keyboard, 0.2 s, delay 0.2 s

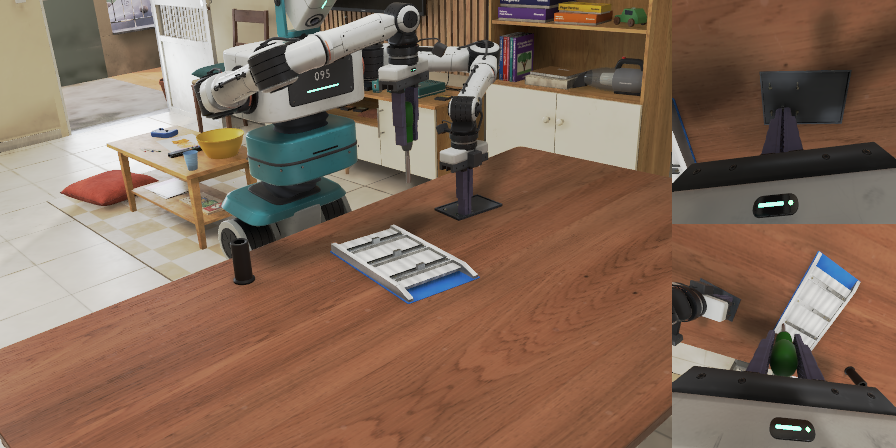R 124 464 1579, 1 100 -1, -62 0 -79, 35. L 276 706 1725, 1 100 0, 77 0 63, 2. Base. Camera 722, -3 39 92, 100 7 0

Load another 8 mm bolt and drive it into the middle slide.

R> d16 f2 w13 x35 L> a3 r25 s2 k1 q3 j1 x2
